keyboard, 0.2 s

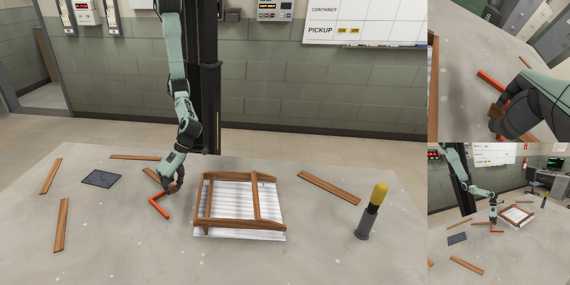R -175 728 818, 0 100 1, -75 0 -66, 12, tips 20 35 149, 21 79 151, 8 53 79, -14 50 70. Base. Camera 768, -1 53 85, 100 1 0

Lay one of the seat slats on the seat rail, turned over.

> a3 r24 w3 x12 ring 0 1 -1
